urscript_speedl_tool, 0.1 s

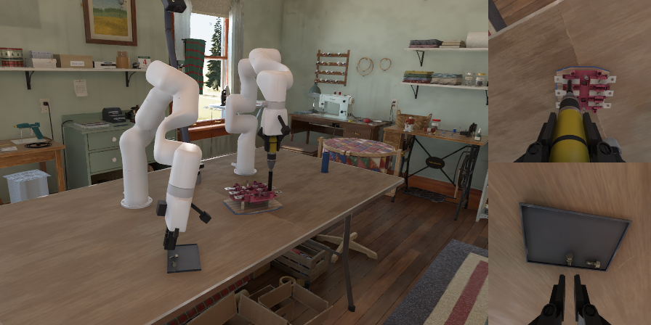R -202 519 941, -20 98 -7, 34 0 -94, 12. L 124 317 1368, -1 100 4, -91 1 -41, 36. Camera 1345, 1 28 96, 100 -3 0

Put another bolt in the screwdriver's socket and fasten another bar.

speedl(in_tool([0.000, 0.000, 0.000, 0.00, 0.00, 0.00]), a=5) # right
rq_move(221) # right
speedl(in_tool([0.000, 0.000, 0.000, 0.00, 0.00, 0.00]), a=5) # left
rq_move(197) # left
